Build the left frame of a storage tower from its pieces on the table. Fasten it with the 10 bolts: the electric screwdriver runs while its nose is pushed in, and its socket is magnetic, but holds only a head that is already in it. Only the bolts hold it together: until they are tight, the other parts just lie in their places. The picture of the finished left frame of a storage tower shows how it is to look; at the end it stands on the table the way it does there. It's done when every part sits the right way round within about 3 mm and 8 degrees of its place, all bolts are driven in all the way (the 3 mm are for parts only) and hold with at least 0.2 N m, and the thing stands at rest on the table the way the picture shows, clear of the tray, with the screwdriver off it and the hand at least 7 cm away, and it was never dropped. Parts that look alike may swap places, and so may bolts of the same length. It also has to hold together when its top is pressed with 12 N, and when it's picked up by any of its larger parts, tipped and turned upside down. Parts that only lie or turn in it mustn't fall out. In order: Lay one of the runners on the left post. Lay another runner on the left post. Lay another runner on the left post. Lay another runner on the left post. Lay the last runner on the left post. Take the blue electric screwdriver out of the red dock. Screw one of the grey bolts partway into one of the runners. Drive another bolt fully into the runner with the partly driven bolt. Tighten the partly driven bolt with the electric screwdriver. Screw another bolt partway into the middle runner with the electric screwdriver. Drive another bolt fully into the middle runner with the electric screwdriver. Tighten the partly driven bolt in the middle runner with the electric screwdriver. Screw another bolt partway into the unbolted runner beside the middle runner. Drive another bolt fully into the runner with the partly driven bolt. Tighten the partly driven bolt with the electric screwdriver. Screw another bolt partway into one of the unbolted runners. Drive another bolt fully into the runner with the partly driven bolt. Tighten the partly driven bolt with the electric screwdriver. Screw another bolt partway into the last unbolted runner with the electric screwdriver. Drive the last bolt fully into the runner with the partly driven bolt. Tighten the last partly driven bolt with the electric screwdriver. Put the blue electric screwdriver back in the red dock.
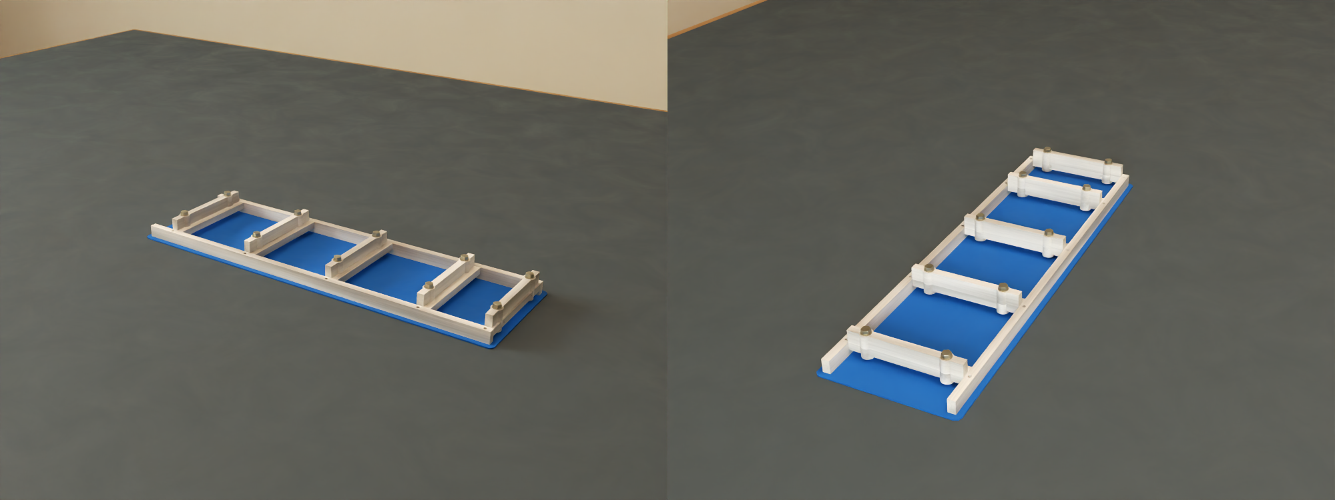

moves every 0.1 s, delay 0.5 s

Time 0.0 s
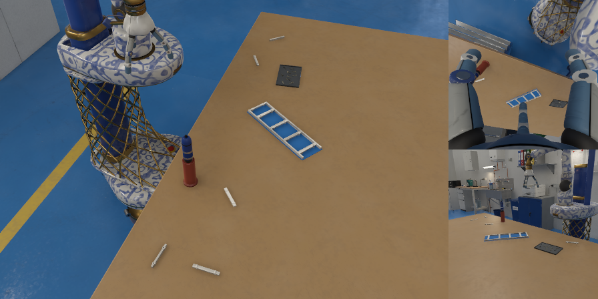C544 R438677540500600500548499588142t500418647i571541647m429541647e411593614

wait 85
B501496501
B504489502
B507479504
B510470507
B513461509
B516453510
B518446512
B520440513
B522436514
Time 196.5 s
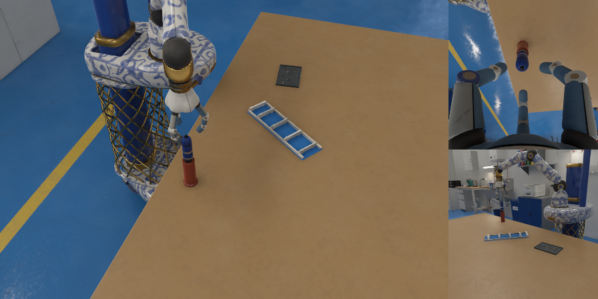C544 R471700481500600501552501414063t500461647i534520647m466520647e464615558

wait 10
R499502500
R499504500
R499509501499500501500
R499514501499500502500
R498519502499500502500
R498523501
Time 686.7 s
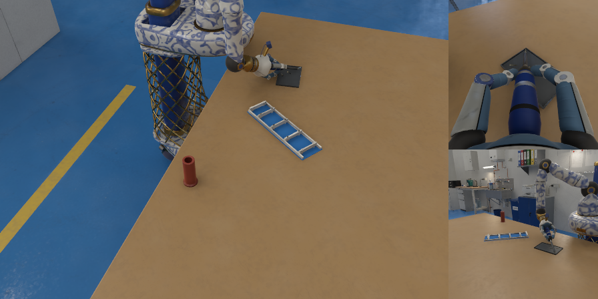C544 R558748625574545550529546416020t500483645i522510646m490508645e505639600

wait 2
Rt501527483
Rt501527483
Rt501527483
hold
Rt501527483
R499499501500501500500t501527483
R499499503500503500500t501527483
R499500504500504500500t501527483
R498500505500505500500t501527483m534482469
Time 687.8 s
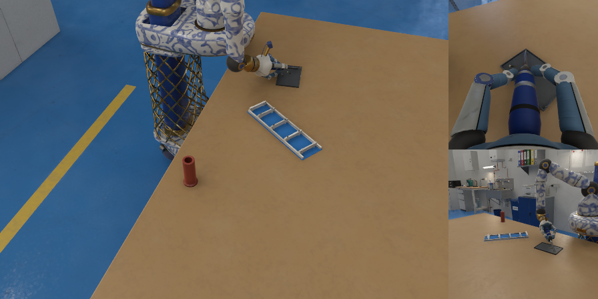C544 R559748625574545550529546416020t500483645i522510646m490508645e506639601

R499500505503506502500t501527483
R500499503509507506500t501527483
R500499501513507508500t501527483
R500499501515508509500t501527483
R501500502515508509500t501527483
R501499502515508509500t501527483
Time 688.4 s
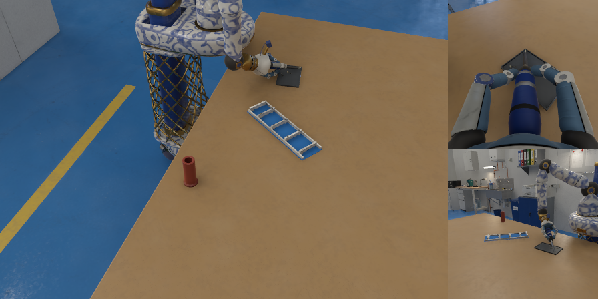C544 R558748626577545546524546415020t500483645i522510646m490508645e504639600

R501499501515508509500t501527483
R501499501515508509500t501527483
R501500501515508509500
R501499501515509509500
R501499501515509509500t501527483
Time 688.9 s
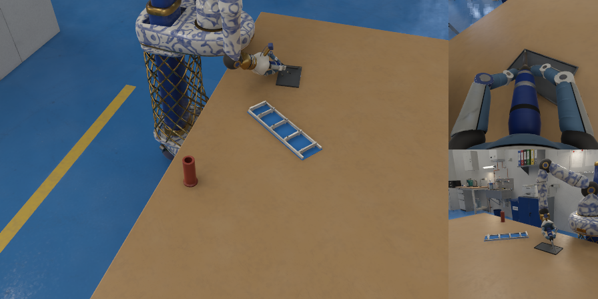C544 R558747627577544546506566425020t500483645i522510646m490508645e505639601

R501499501515508509500
R501499500515508509500
R501499500515508509500
R501499501515508509500
R501499501515508509500
